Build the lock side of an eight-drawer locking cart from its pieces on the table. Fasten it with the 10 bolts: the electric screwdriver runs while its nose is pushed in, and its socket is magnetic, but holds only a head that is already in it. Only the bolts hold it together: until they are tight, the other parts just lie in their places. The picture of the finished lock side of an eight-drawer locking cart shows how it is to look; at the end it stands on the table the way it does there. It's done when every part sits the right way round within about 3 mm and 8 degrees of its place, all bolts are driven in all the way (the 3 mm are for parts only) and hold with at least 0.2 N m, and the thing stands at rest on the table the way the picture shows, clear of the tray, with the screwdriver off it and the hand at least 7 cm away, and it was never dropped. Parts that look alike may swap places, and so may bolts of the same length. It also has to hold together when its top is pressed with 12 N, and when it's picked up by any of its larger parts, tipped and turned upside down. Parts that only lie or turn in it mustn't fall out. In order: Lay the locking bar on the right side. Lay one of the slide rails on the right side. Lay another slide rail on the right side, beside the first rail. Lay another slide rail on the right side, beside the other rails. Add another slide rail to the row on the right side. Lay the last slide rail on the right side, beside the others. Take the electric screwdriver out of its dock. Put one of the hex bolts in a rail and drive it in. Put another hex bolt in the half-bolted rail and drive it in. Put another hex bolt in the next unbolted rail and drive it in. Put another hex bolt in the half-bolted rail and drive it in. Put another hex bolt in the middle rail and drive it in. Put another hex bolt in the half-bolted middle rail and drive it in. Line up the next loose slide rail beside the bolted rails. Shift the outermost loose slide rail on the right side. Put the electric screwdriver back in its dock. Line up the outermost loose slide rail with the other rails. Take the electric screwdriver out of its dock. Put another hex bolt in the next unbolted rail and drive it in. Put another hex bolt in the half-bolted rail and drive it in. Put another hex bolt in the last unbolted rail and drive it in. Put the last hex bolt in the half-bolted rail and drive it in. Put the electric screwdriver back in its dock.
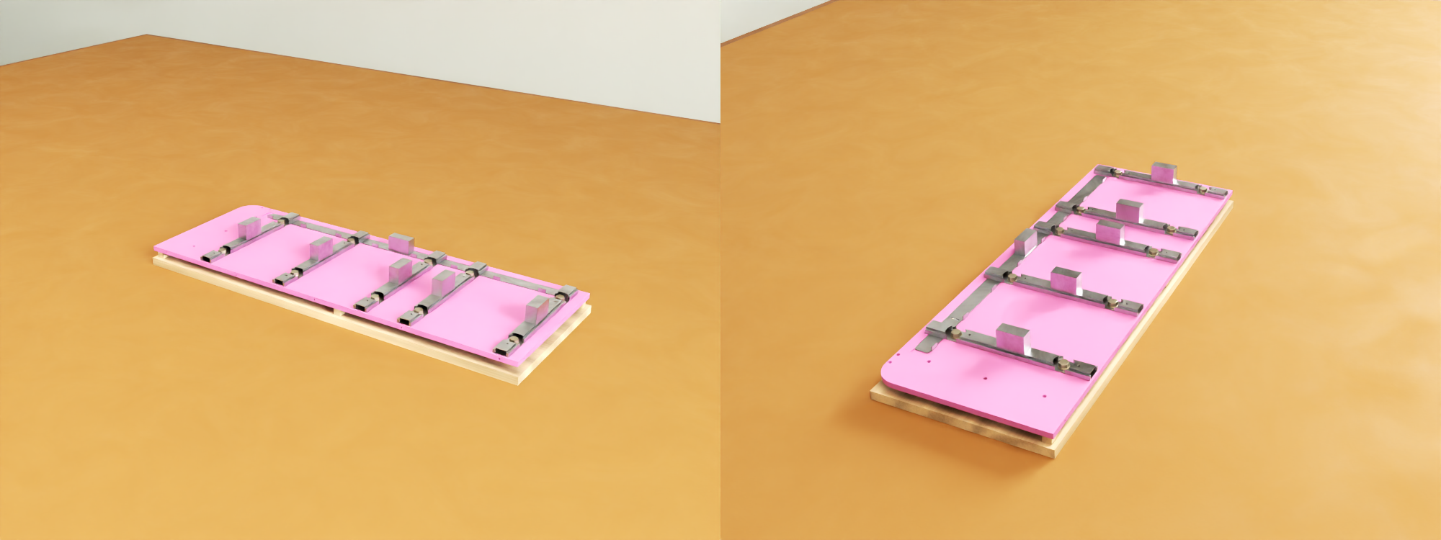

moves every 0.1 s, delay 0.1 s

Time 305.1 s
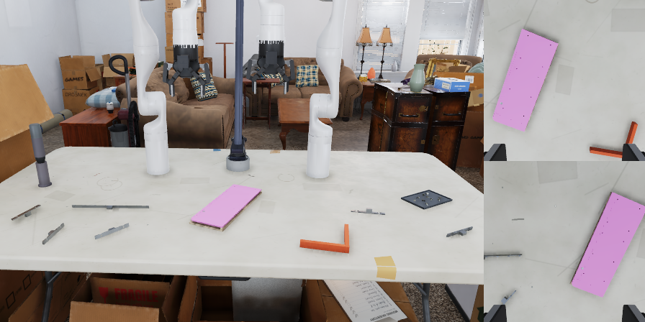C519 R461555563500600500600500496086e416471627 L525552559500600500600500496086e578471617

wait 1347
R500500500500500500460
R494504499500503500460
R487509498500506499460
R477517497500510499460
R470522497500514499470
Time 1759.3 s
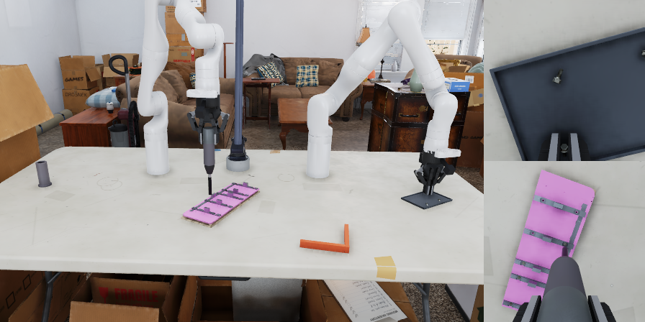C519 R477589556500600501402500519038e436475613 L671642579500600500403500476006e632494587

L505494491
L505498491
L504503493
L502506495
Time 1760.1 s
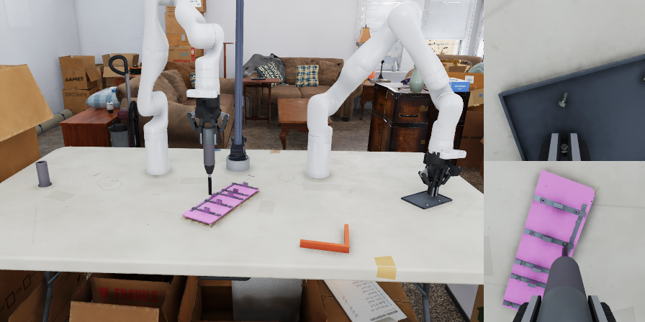C519 R477589556500600501402500519038e436475613 L673642575500600500403500477006e631496583

hold
hold
hold
hold
L500500500500500500514
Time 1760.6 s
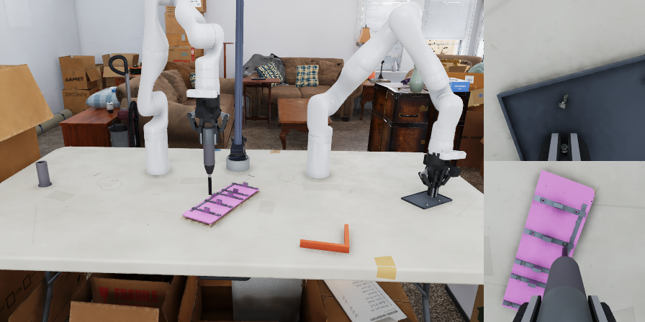C519 R477589556500600501402500519038e436475613 L673642575500600500403500477006e631496583

L500500500500500500506
hold
hold
hold
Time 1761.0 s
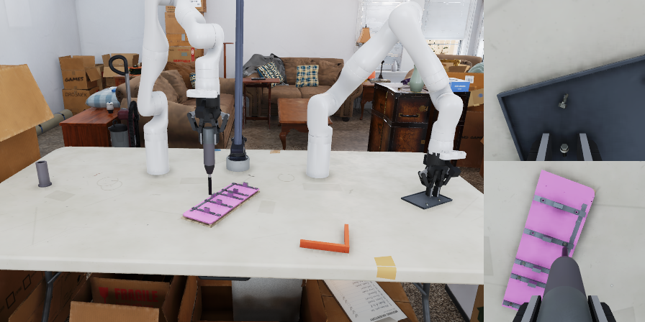C519 R477589556500600501402500519038e436475613 L673642575500600500403500477013e631496583

hold
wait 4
L500499500
L500495501
L500491501500500500497
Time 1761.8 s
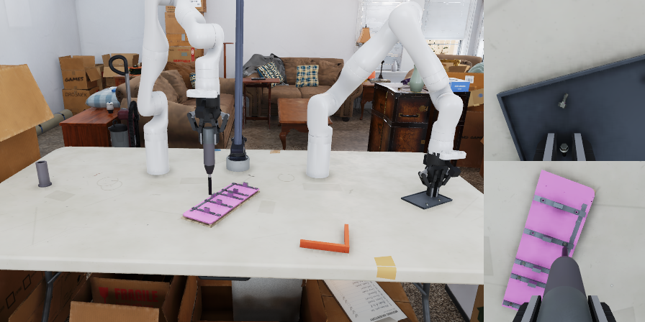C519 R477589556500600501402500519038e436475613 L673642575500600500403500477013e631496584

L499491504
L498493507
L498496510
L498499509
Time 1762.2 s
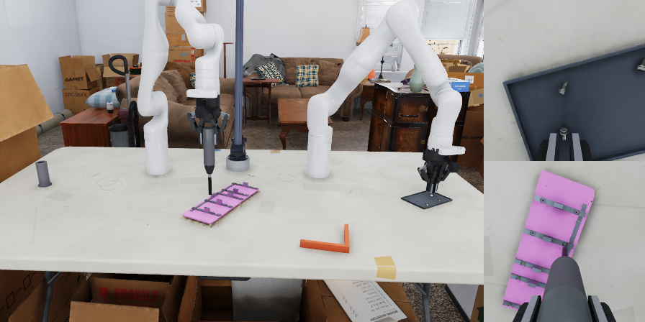C519 R477589556500600501402500519038e436475613 L673639577500600500403500477009e629494585

L499500506
hold
hold
hold
hold
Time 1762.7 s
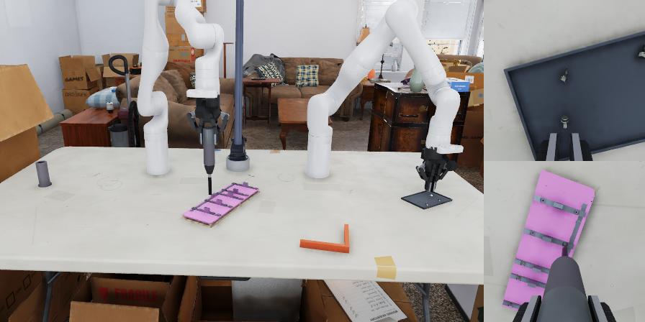C519 R477589556500600501402500519038e436475613 L672639579500600500403500477009e630493587

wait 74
L500501500
L500504500
L499506500500499500500
L499506500
L500505499
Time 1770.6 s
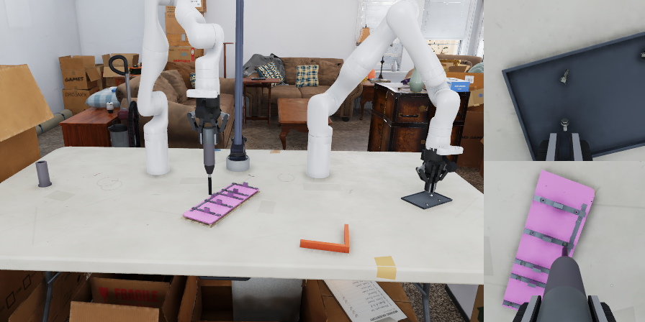C519 R477589556500600501402500519038e436475613 L672640579500600500403500476009e631494586

L500505500
L500504500
L500504500
L500503499
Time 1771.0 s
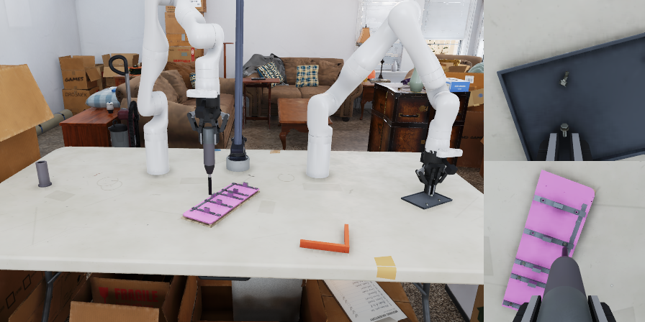C519 R477589556500600501402500519038e436475613 L672642579500600500403500476009e632495586

L500502500
hold
hold
hold
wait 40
